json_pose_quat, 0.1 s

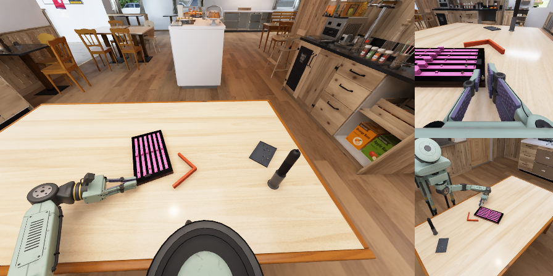R 524 303 37, 34 -89 -31, -93 -36 0, 15. Base. Head -2 45. Camera 237 -3 574, 71 -2 -71, -4 -100 0
{"arm": {"position": [0.524, 0.303, 0.037], "rotation": [0.331, 0.668, -0.459, 0.483], "gripper": 0.015}, "base": [0.000, 0.000, 0.000], "head": [-0.035, 0.787]}

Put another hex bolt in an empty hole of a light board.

{"arm": {"position": [0.524, 0.303, 0.036], "rotation": [0.323, 0.676, -0.447, 0.489], "gripper": 0.011}}
